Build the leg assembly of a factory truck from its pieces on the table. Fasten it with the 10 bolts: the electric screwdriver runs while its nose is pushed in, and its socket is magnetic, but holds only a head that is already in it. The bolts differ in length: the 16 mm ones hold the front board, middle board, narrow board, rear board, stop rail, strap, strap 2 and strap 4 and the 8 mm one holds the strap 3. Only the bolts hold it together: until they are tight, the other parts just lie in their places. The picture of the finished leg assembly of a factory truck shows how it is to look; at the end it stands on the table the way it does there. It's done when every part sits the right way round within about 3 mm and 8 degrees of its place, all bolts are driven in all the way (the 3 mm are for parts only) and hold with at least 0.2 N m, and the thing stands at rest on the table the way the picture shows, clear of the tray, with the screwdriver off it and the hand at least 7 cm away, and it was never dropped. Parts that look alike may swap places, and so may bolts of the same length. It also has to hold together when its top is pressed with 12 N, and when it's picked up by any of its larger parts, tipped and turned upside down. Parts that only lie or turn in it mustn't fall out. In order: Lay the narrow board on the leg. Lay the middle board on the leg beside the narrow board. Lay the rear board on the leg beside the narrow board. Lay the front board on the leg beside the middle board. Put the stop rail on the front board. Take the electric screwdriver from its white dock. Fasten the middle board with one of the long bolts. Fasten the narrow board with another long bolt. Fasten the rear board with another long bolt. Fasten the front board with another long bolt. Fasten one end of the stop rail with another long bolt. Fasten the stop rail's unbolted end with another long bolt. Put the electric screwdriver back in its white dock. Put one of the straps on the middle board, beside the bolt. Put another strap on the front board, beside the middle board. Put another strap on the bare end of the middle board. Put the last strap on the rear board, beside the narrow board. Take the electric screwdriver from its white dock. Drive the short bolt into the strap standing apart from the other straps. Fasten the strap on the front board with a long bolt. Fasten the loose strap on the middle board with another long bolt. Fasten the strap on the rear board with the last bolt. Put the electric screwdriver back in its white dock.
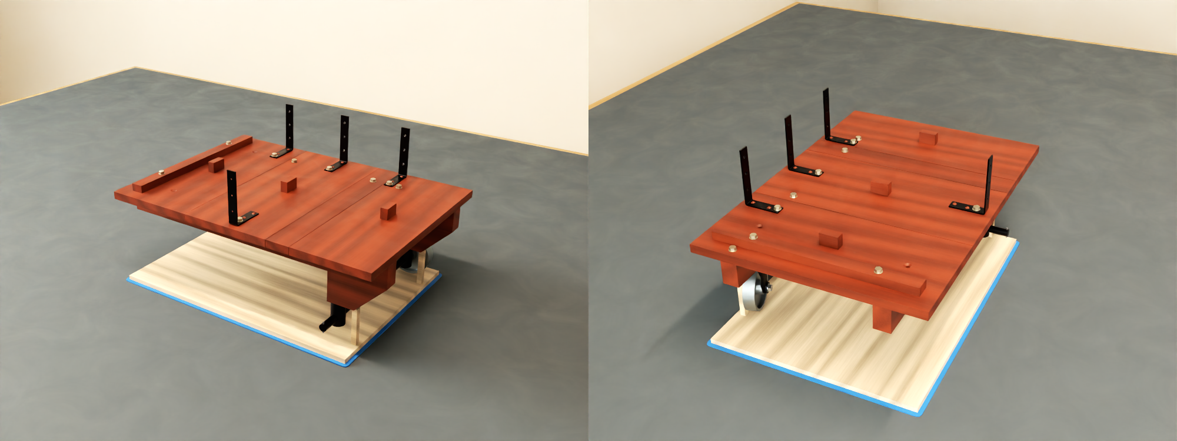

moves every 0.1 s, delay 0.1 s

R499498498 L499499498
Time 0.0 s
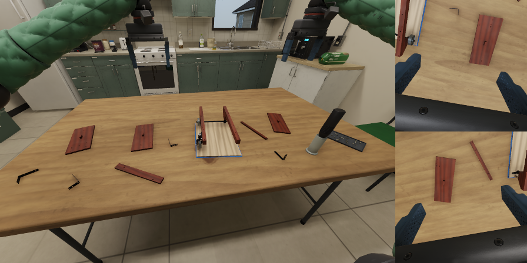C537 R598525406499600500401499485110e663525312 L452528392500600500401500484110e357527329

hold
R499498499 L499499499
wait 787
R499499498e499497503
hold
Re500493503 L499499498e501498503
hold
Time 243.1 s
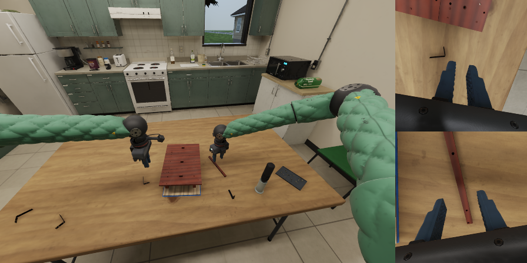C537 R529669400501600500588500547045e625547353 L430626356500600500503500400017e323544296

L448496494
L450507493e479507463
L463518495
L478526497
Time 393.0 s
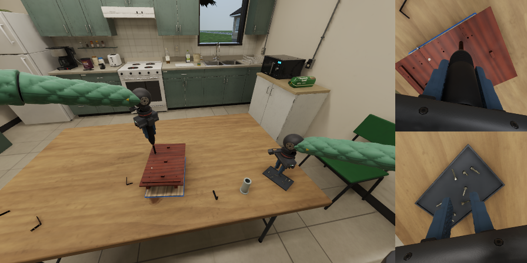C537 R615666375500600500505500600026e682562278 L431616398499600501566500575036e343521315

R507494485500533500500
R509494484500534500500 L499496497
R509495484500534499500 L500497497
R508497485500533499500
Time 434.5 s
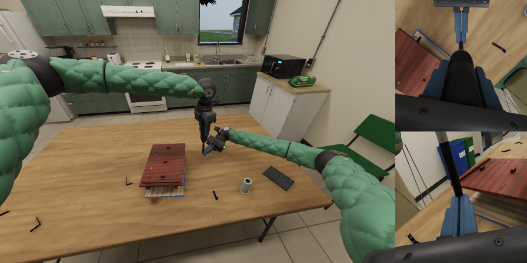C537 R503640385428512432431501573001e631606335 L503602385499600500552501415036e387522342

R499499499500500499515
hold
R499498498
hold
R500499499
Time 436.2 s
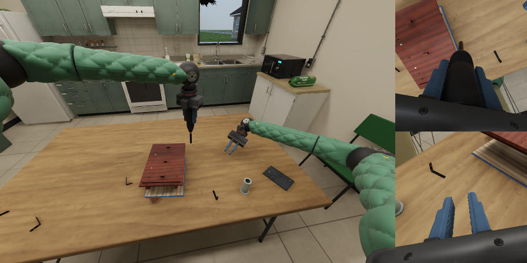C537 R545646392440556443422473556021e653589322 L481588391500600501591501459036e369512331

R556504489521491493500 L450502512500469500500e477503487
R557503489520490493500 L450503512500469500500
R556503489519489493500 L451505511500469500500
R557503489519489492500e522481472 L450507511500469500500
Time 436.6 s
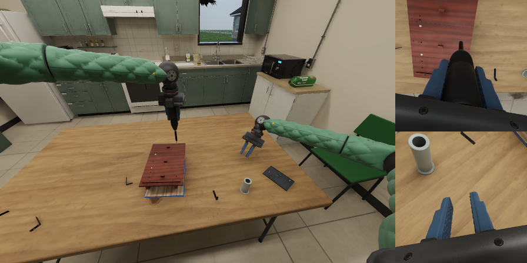C537 R569649389454576455412467535026e666580308 L461590397500600501600500503036e357513323

R557504489519488491500 L451511512500469501500
R556505489518488490500 L453513512500469501500e487507493
R555508488517488490500 L457519510500469500500
R557510488517487489500 L460525509501469500500
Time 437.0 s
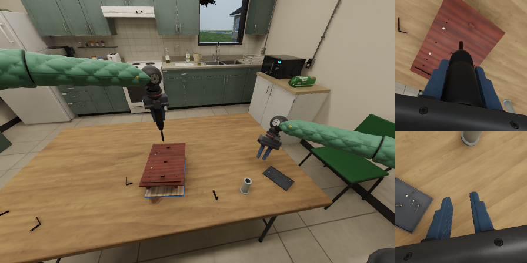C537 R593651385471591471404473511026e676571293 L441596403499600500588501547036e349515318

R555514488517487489500 L472529505500474500500
R555519490516486488500 L483530502500479500500e502513507
R544526492514487488500 L493524500500488500500
R531531495512489489500 L498517499
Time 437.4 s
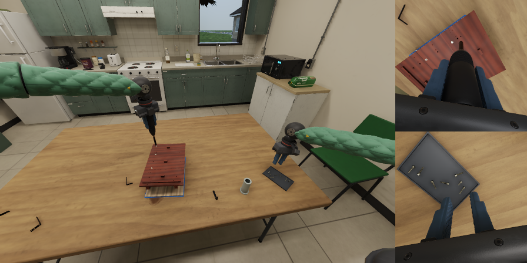C537 R616659381490599490401489488026e682566280 L431609406499600500567501574036e346520317

R516528497508492493500 L499508499
R506521499505496496500 L499501499500500500500
R500510499
L499497498
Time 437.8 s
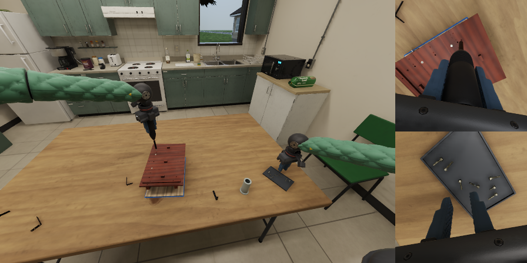C537 R622670380499600500403499478026e682566278 L431613406499600500566501576036e346521318

hold
hold
hold
hold
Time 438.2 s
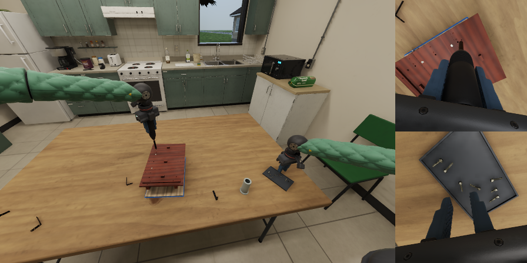C537 R622671380500600500402500478026e682566278 L431613406499600500566501575036e346521318

hold
hold
hold
hold
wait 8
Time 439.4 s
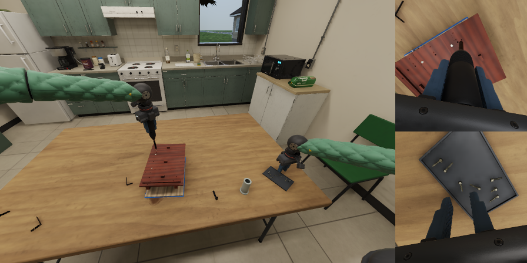C537 R622671380500600500402500478026e682566278 L431613406499600500566501575036e346521318

hold
hold
hold
hold
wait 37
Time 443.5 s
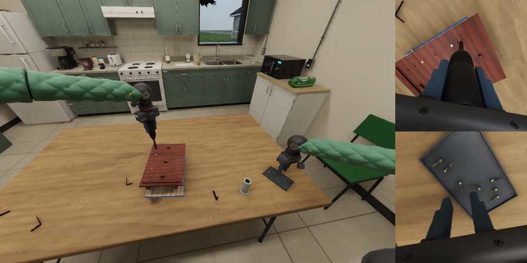C537 R622671380500600500402500478026e682566278 L431613406499600500566501575036e346521318

hold
hold
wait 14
R499502499500500500483 L499499499
R499508499 L499501500
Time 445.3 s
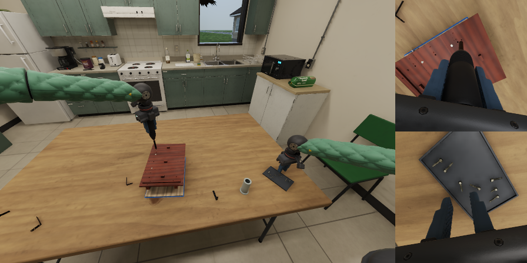C537 R622671380500600500402500478026e682567278 L431613406499600500566501575036e346521318

R499514499 L499503500
R499518499 L499503500
R499517498 L499502499
R499511498 L499502498
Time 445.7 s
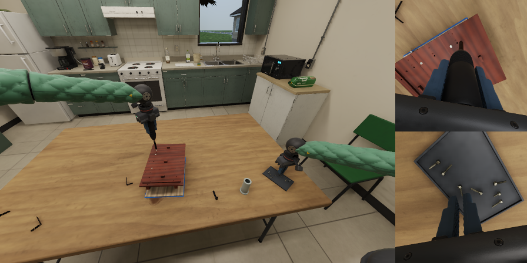C537 R622678380499600499402499478008e681569280 L431615406499600500566501575036e346523318

R499505499 L499502498
L499503498
L499503499
L499501500
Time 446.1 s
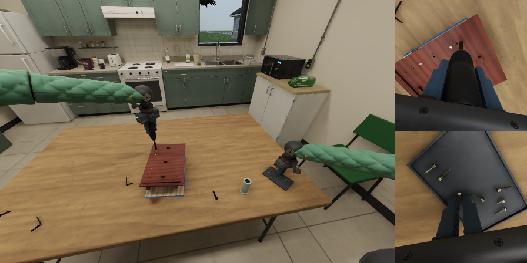C537 R622680380500600500402499478008e681570281 L431616406499600500566501575036e346524319

hold
L499497498
L499497497
L500497497501500500500
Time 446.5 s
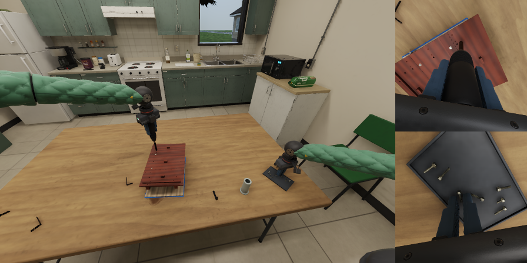C537 R622680379500600500402499478008e681570281 L431617406499600500566501575036e346523318

hold
L500497500
hold
L499498499
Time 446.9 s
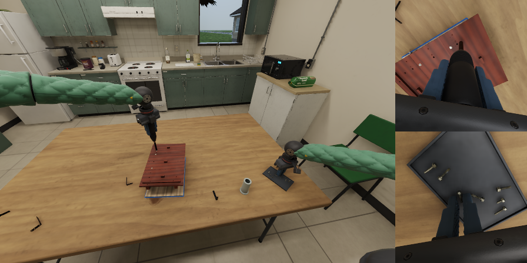C537 R622680380500600500402499478008e681570281 L431617406499600500566501575036e346523319

hold
hold
hold
hold
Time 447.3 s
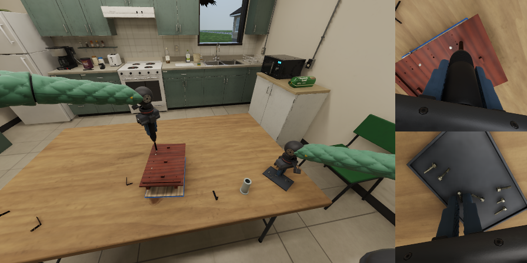C537 R622680379500600500402499478008e681570281 L431617406499600500566501575036e346523319

hold
hold
hold
hold
hold
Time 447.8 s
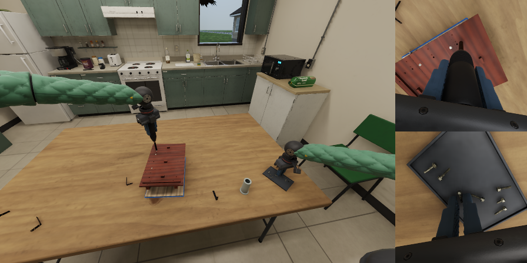C537 R622680379500600500402499478008e681570281 L431617406499600500566501575036e346523319

hold
hold
hold
hold
hold
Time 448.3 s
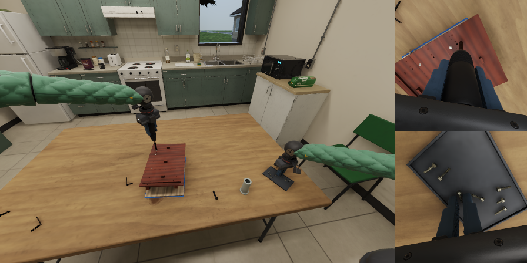C537 R622680379500600500402499478008e681570281 L431617406499600500566501575036e346523319

hold
hold
hold
hold
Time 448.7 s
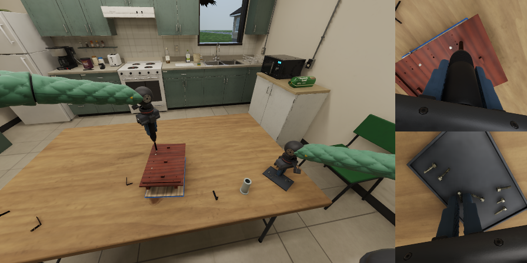C537 R622680379500600500402499478008e681570281 L431617406499600500566501575036e346523319

L499498499
L499500499
R499499499 L499502498
L499504498
L499506498
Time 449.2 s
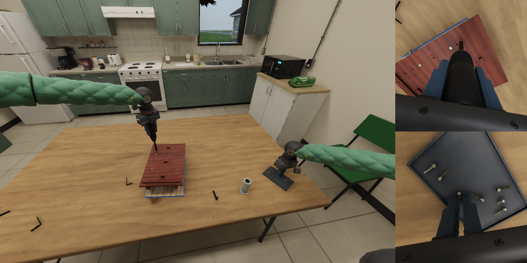C537 R621680380500600500402499478008e681570281 L431618406499600500566500575036e346524319

R500499499 L499506499
hold
hold
R499498499500500500492
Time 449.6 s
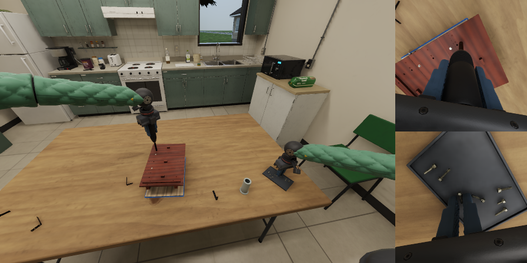C537 R622681380500600500402499478008e680570281 L431619406499600500566501575036e346525320

hold
hold
hold
hold
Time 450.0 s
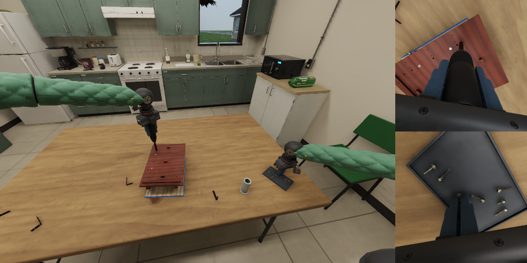C537 R622681380499600500402499478002e680570281 L431619406499600500566501575036e346525320

hold
hold
hold
L499503498
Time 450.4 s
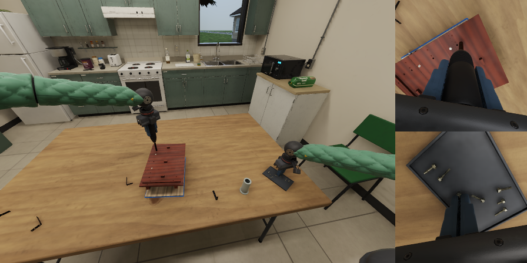C537 R622681380499600500402499478002e680570281 L431619406499600500566501576036e346525320

hold
hold
hold
hold
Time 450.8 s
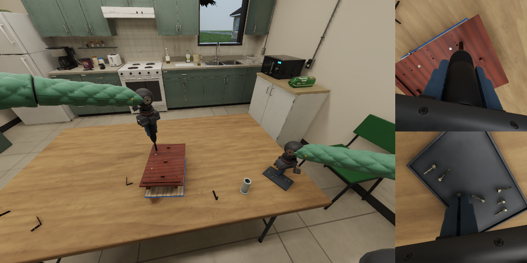C537 R622681380499600500402499478002e680570281 L431619406499600500566501575036e346525319

hold
L499503498
hold
hold
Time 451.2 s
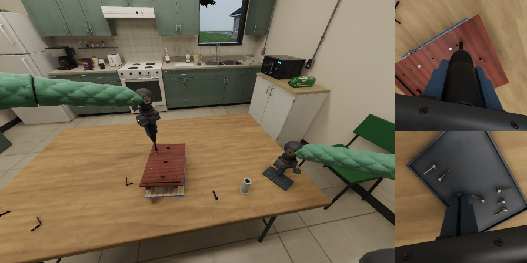C537 R622681380499600500402499478002e680570281 L431619406499600500566500575036e346525319

hold
hold
hold
L499503498
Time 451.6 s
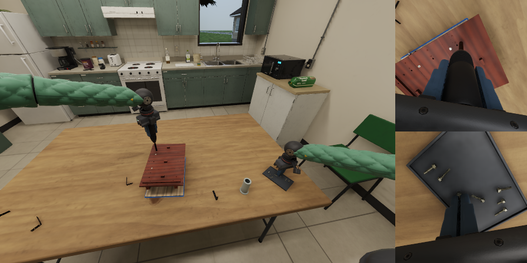C537 R622681380499600500402499478002e680570281 L431619406499600500566500575036e346525319

hold
L499503499
hold
hold
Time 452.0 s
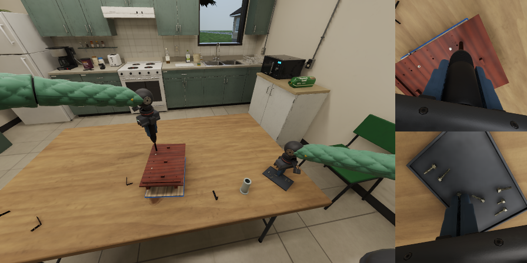C537 R622681380499600500402499478002e680570281 L431619406499600500566501575036e346525320

hold
hold
hold
hold
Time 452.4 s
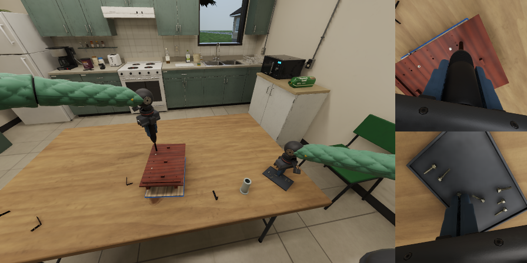C537 R622681380499600500402499478002e680570281 L431619406499600500566501575036e346525320

L499503499
hold
hold
L500503498
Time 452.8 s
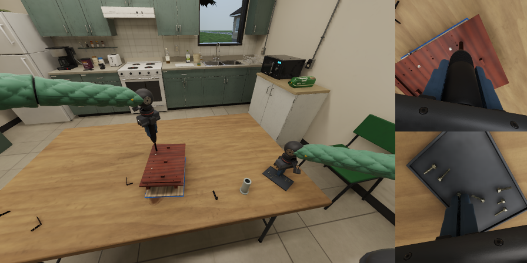C537 R622681380499600500402499478002e680570281 L431619406499600500566501576036e346525320

hold
hold
hold
L499503498
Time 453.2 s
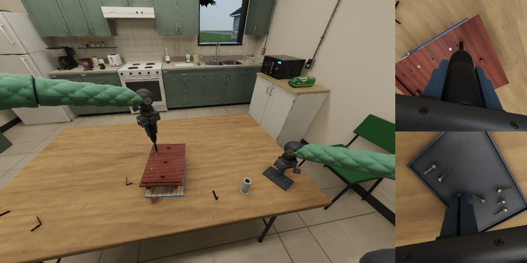C537 R622681380499600500402499478002e680570281 L431620406499600500566501575036e346525320

hold
hold
hold
hold
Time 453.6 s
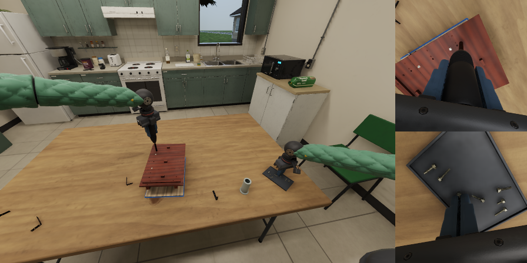C537 R622681380499600500402499478002e680570281 L431620406499600500566501575036e346525320

L499503499
hold
hold
hold
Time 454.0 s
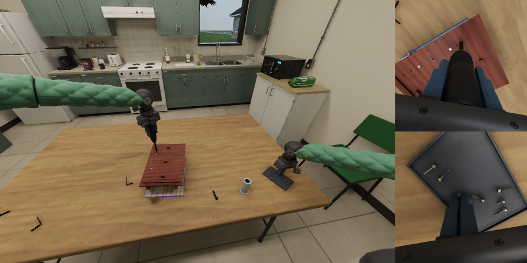C537 R622681380499600500402499478002e680570281 L431620406499600500566501575036e346525320

L499503498
hold
hold
hold
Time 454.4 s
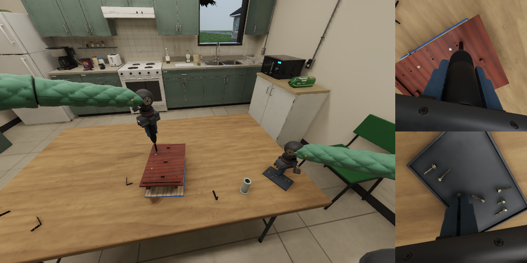C537 R622681380499600500402499478002e680570281 L431620406499600500566500576036e346525320

hold
hold
hold
L500504498
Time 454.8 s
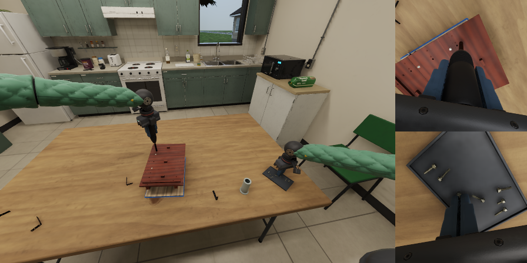C537 R622681380499600500402499478002e680570281 L431620406499600500566501576036e346525320

hold
hold
hold
hold
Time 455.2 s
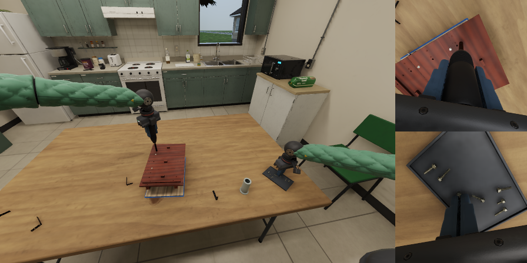C537 R622681380499600500402499478002e680570281 L431620406499600500566501576036e346525320

hold
L499504498
hold
hold
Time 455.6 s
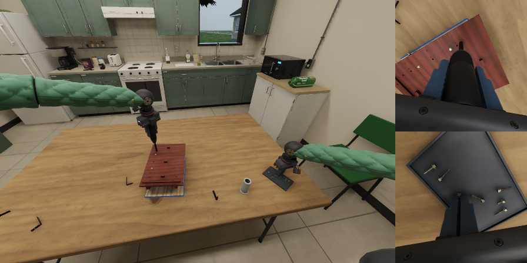C537 R622681380499600500402499478002e680570281 L431620406499600500566501576036e346525320

hold
hold
hold
hold
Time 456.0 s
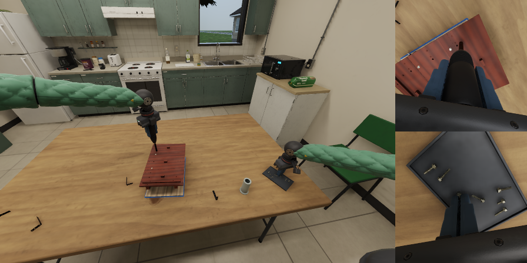C537 R622681380499600500402499478002e680570281 L431620406499600500566501575036e346525320

hold
hold
hold
hold
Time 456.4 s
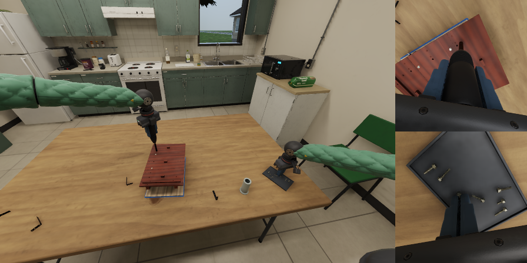C537 R622681380499600500402499478002e680570282 L431620406499600500566501575036e346525320

hold
hold
hold
hold
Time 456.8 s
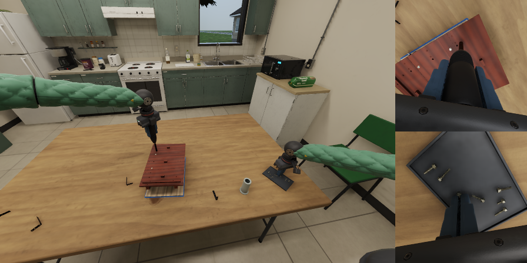C537 R622681380499600500402499478002e680570281 L431620406499600500566501575036e346525320

hold
hold
hold
hold
